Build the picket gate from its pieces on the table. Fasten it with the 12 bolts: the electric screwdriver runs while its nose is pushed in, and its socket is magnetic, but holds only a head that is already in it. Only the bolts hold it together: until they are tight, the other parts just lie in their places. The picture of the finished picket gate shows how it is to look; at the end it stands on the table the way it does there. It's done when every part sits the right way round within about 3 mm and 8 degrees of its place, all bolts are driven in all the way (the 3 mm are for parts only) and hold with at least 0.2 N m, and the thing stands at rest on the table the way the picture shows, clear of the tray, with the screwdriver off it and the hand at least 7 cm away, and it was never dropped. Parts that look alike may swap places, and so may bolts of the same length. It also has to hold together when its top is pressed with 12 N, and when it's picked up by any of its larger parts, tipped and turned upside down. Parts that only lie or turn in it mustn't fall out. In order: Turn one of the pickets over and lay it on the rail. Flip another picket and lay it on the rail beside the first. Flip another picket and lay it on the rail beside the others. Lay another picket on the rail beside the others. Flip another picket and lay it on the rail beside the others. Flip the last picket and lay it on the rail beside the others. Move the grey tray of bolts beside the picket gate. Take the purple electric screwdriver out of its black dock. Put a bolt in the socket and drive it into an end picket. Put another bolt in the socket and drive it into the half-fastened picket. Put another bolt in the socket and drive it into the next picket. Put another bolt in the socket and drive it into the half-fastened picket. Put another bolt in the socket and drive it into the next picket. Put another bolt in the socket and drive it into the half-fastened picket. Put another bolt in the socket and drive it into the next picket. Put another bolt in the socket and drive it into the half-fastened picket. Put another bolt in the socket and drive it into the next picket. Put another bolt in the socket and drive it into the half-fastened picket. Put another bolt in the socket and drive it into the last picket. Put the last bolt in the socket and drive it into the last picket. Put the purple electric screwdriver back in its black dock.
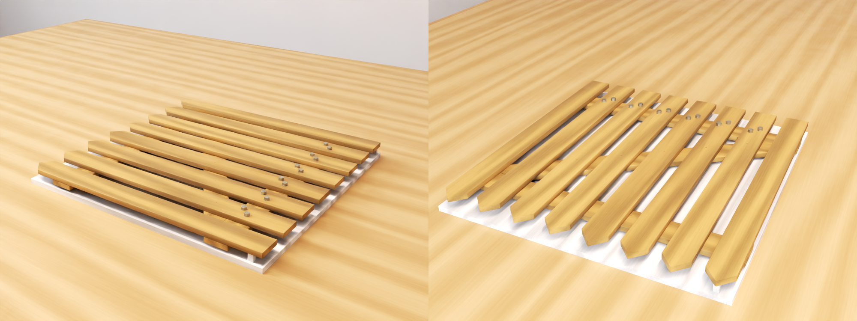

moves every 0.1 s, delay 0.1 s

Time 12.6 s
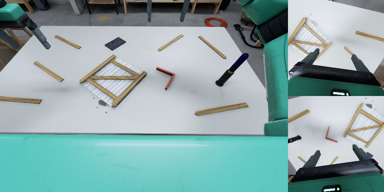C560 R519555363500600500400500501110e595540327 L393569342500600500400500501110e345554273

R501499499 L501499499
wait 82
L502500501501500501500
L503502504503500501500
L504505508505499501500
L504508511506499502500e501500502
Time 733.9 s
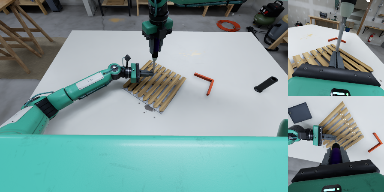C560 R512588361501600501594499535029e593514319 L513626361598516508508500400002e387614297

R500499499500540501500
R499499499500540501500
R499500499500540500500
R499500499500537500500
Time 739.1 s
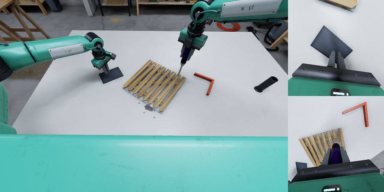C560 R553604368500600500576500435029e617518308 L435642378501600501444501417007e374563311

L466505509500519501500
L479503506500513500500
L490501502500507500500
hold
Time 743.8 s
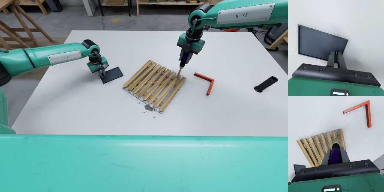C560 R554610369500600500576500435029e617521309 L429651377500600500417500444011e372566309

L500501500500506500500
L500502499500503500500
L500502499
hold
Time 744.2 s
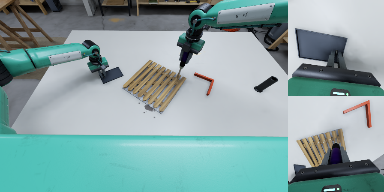C560 R554610369500600500576500435029e617521309 L429651377500600500413500451011e372567309

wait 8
L500500499501500500496
R500499499
R500500499 L500500499500500500489
R501502499
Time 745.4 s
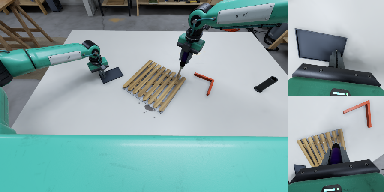C560 R554610369500600500576500435029e617521310 L429651378500600501413500451004e372567309

R501502500
R500502500
L501499499
L500495499
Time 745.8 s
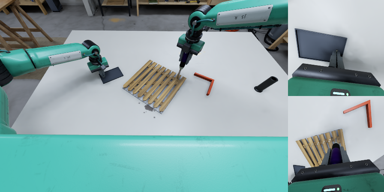C560 R554611369500600500576500435029e617522310 L429651378500600500413500451002e372567309

R500500499 L500490499
L500484499
L500483500
L499488500
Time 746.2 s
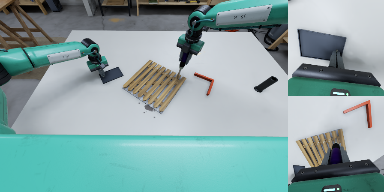C560 R554611369501600500576499435029e617521310 L429649377500600500413500451002e372566309

hold
L500499499
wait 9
L501499499
L506499497500499498500e502499502
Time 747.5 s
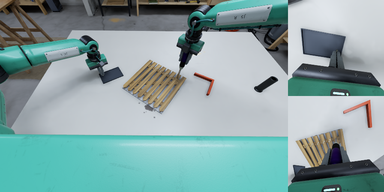C560 R554611369501600500576499435029e617521310 L429645378500600500413500451002e371564309

R500500498 L514498494499498495500
L527498490498498489500
R500499497 L538498487497497485500
L548498483496496481500
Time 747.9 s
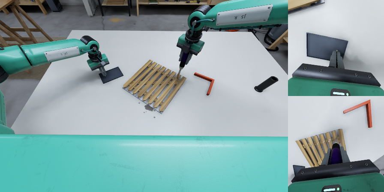C560 R554611369500600500576499435029e617521310 L435645376508600499414506449002e371565308

L555496481495495479500
R500499498500500500500 L558496480494494479500e506517502
L558496480494493480500
L557495480493491483500
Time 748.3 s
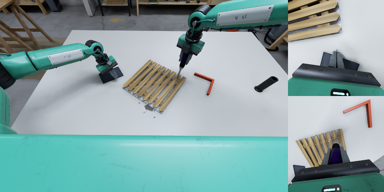C560 R554611369500600500576500435029e617521309 L456644368535593494422525442002e372571308

R500499499 L555495481492490486500
L555495482491490488500
L555495482491490489500e520513510
L554496481491490490500
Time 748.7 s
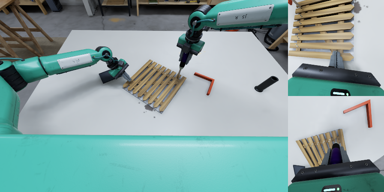C560 R553611369500600500576500435029e617521309 L480642361555583490438533429002e377577311

L554497481490489491500
L554497481489489493500
L554495481488488495500
L552496482488487498500e532502517
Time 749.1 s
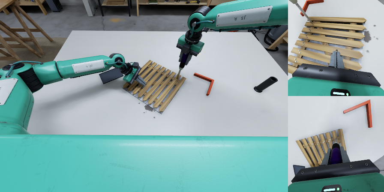C560 R553612369501600501576500435029e617521310 L503642354567573488454528416002e386584315

L550498483487486501500
L546499484487486502500
L542500485488487502500
L533502489491490502500
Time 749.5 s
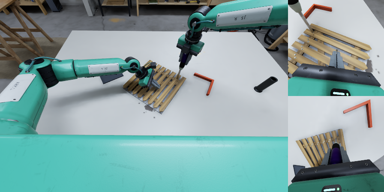C560 R553612369500600500576500435029e617521310 L524642347569571487471511405002e400584322

L524504492493493501500
L513505495
L505504497499499500500
hold
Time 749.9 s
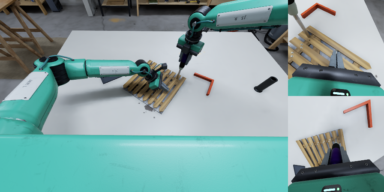C560 R553612369500600500576500435029e617522310 L535643343570571487482500402002e409584325

hold
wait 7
L500500499
R499501498 L500502499
R500502498 L500503499
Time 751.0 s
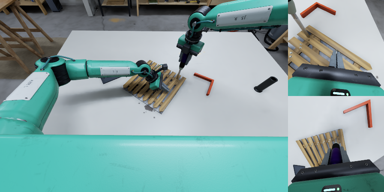C560 R553612369500600500576500435029e617522310 L535644343570571487482500402002e410585325

R500504498 L500504499
R500505499 L500504499
R499506499 L500503499
R499505499 L500502499
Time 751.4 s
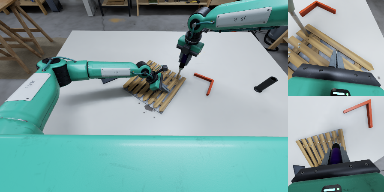C560 R553612369500600501576500435029e617522310 L535646344570571487482500402002e410586325

R500505499 L500503499
R500505499
hold
hold
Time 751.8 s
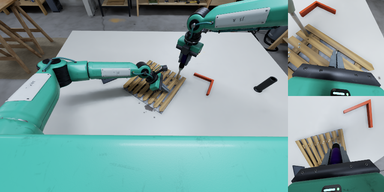C559 R553613369501600501576500435029e617522311 L536646344570570488482501402002e410586326

hold
R500505498
hold
hold
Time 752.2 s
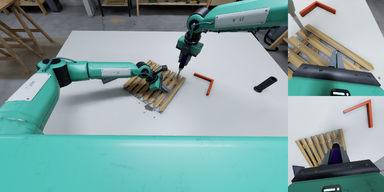C560 R553613369501600501576500435029e617522311 L536646344570570487482501402002e410586325

R500505499
hold
hold
R500505499
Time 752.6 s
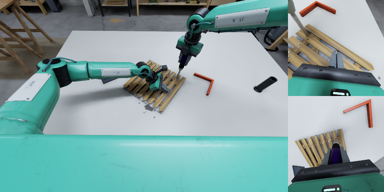C560 R553613369501600501576500435029e617522311 L536646344570570487482501402002e410586325

hold
R500505499
R500506499e502511502
Re504514502
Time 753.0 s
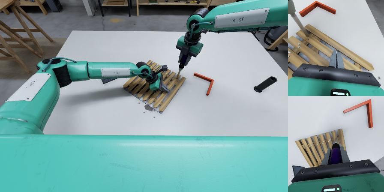C559 R553613369501600501576500435029e617522311 L536646344570570487482501402002e410586325

Re504514502
hold
hold
hold
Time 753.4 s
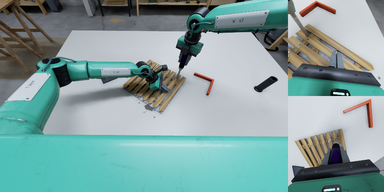C559 R553613369501600500576500435029e618525311 L536645344570570487482501402002e410586326

R500506499
R500506498
hold
hold
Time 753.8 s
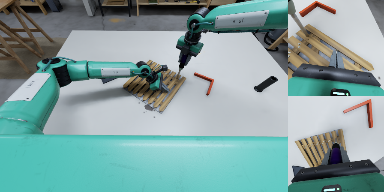C559 R553613369501600501576500435029e618525311 L536645344570570487482501402002e410586326

hold
hold
hold
hold
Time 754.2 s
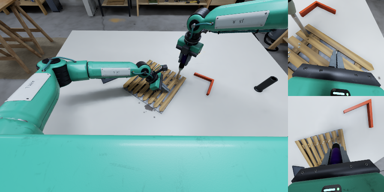C559 R553613369501600501576500435029e618525311 L536645344570570487482501402002e410586326

hold
R500506499
hold
hold
